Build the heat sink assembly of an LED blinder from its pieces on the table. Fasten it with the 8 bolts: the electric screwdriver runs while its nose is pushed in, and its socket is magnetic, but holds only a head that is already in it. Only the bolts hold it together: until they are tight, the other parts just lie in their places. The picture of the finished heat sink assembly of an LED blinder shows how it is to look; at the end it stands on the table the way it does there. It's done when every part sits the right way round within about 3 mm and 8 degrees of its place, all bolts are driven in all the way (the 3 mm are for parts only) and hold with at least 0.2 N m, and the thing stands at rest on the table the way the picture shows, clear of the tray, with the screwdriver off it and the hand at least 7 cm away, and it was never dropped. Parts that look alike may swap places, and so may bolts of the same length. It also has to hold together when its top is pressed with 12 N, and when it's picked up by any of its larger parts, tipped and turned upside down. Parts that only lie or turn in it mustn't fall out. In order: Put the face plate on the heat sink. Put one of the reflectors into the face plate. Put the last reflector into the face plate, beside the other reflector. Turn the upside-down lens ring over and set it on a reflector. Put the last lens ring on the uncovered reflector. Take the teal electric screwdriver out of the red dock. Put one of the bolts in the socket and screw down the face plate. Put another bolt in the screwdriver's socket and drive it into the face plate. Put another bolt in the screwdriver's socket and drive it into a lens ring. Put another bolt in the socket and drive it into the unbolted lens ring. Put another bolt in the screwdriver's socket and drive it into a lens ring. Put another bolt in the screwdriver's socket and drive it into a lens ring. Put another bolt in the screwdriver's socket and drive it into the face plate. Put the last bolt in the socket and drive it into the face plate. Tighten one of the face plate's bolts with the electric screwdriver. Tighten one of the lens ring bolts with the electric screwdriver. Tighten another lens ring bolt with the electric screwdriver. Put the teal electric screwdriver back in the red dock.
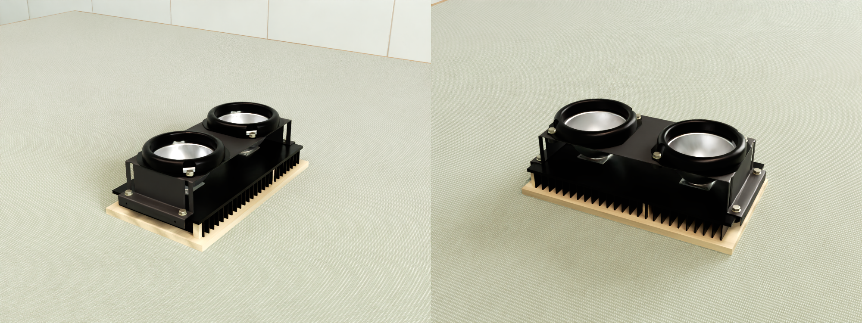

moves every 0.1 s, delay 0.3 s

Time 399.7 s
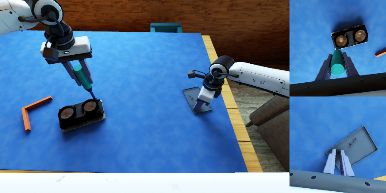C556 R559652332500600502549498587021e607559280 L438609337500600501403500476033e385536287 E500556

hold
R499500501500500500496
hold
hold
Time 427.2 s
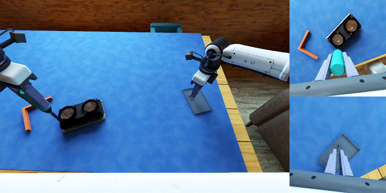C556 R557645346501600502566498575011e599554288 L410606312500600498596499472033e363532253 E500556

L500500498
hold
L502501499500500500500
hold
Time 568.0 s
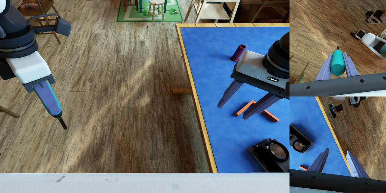C556 R563595297499600501415499553061e624545258 L435587298485598488569502428033e375518270 E500556

R500501500 L500500500 B566500500
B563500499
R501499499 L500498499 B559500499
R500500499 L500499499 B554500500
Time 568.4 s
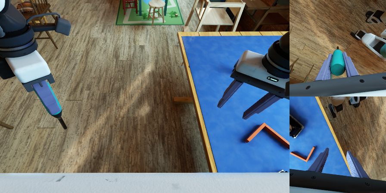C556 R563595297499600500415499553061e624545258 L435587298485598488569502428033e375518270 E500556

B548500500
B541500500
B534500500
B526500500
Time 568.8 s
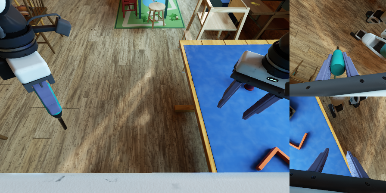C556 R563595297499600500415499553061e624545259 L435587297485598488569502428033e375518270 E500556

B518500499
B509500499
R501497499 L501496499 B502500498
R502497498 L502496500500501500500 B500500494
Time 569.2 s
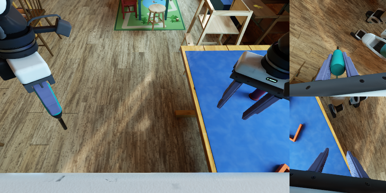C556 R563595297499600500415499553061e624545261 L435587297485598488569502428033e375518272 E500556

R504499496501501500500 L504498502500502500500 B501500487
R507501495500502500500 L507500506500502500500 B503500480
R509500494500503500500 L509499507500503501500 B505500473
R509500493500503500500 L509499506500503501500 B506500467
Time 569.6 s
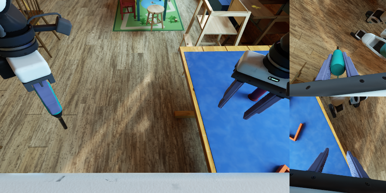C556 R564595297499600501416498554061e625545261 L436587298485598488568502427033e376518274 E500556

R508500493500503500500 L509499506500503500500 B506500461
R508500493500503500500 L509499506500503499500 B507499455
R508500493500503500500 L509499505500503500500 B508499449
R508500494500503500500 L509499505500502500500 B508500444
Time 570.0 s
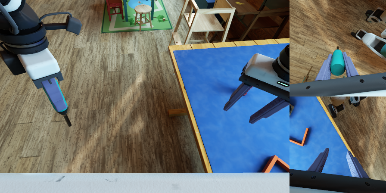C556 R567595294499600501418499557061e626544258 L439587300484598489565502424033e378517275 E500556

R507500494499502500500 L508499505500502500500 B509500439
R505500493499502500500 L506499504501502500500 B510499435
R505500494500502500500 L507499504501502500500 B510499431
R506500495500502500500 L507499504500502500500 B510499427
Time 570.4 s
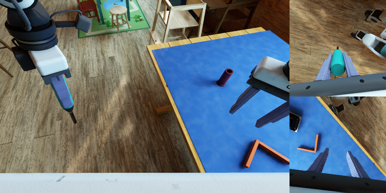C556 R570595291499600501420499561061e628542254 L443587303484598489562502422033e381517277 E500556

R505500495500502500500 L505498503500502500500 B511499424
R504500496 L504499502500502500500 B512500422
R503500497500501500500 L504499502 B512500420
R503500497500501500500 L503499502500501500500 B512499418
